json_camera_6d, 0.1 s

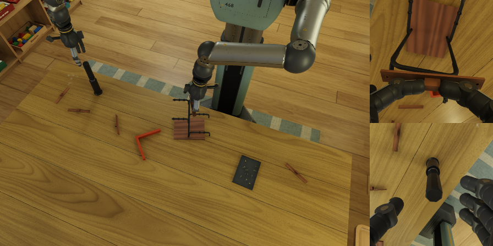R -505 -317 1224, 0 53 85, -25 -82 52, 69, tips 0 -44 145, 23 43 147, 0 43 147, -23 43 147. L 34 -81 1139, -16 53 83, 12 85 -52, 13, tips 0 17 128, 23 -78 145, 0 -14 129, -23 -78 145. Base. Camera 1143, 0 -53 -85
{"right": {"position": [-0.505, -0.317, 1.224], "rotation": [-0.969, 0.209, -0.133, -0.247, -0.820, 0.517], "gripper": 0.069, "thumb": [0.000, -0.044, 0.145], "index": [0.023, 0.043, 0.147], "middle": [0.000, 0.043, 0.147], "ring": [-0.023, 0.043, 0.147]}, "left": {"position": [0.034, -0.081, 1.139], "rotation": [0.980, -0.014, 0.196, 0.116, 0.846, -0.520], "gripper": 0.013, "thumb": [0.000, 0.017, 0.128], "index": [0.023, -0.078, 0.145], "middle": [0.000, -0.014, 0.129], "ring": [-0.023, -0.078, 0.145]}, "base": [0.000, 0.000, 0.000]}

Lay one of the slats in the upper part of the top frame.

{"right": {"position": [-0.504, -0.317, 1.224], "rotation": [-0.969, 0.209, -0.131, -0.247, -0.820, 0.517], "gripper": 0.070, "thumb": [0.000, -0.044, 0.145], "index": [0.023, 0.043, 0.147], "middle": [0.000, 0.043, 0.147], "ring": [-0.023, 0.043, 0.147]}, "left": {"position": [0.003, -0.086, 1.146], "rotation": [0.985, 0.081, 0.155, 0.012, 0.853, -0.522], "gripper": 0.000, "thumb": [0.000, 0.014, 0.127], "index": [0.023, -0.078, 0.145], "middle": [0.000, -0.008, 0.127], "ring": [-0.023, -0.078, 0.145]}, "base": [0.000, 0.000, 0.000]}
